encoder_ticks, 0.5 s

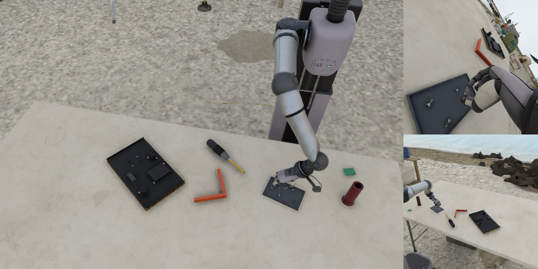R joints 88 3 42 63 88 76 -33, 531 -93 45, -1 0 -100, 12 -99 0, 3, tips 15 28 91, 15 50 91, 5 37 62, -9 34 55. Torso joints 833. Base. Camera 1230 -253 1125, -64 -15 -76, -21 98 -1
3046,2083,2527,2768,3047,2918,1676,3,15,28,91,15,50,91,5,37,62,-9,34,55,833,0,0,2048

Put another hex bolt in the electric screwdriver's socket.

2969,2052,2510,2667,3021,2873,1635,3,14,29,90,15,50,91,5,37,63,-9,34,55,833,0,0,2048
